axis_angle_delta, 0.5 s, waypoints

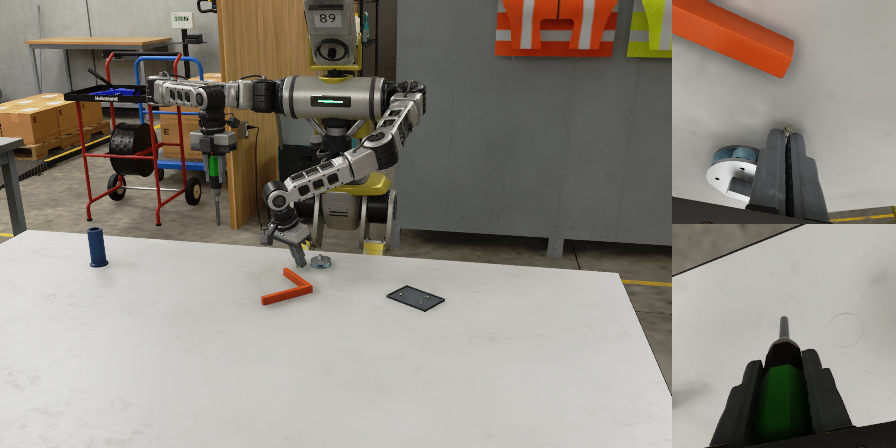R 391 -249 228, 1 0 -100, 12 99 0, 27. L 416 -16 16, -28 20 -94, -58 -82 -1, 2. Base. Camera 2005 431 697, -92 -20 -33, -21 98 -1

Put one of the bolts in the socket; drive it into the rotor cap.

right position: 0.1 4.9 -0.1; rotation: 0.00 0.00 -1.00 7.3; gripper: 0.0
left position: -0.5 1.5 2.5; rotation: -0.85 -0.39 -0.37 13.4; gripper: 0.3
base: 0.0 0.0 0.0
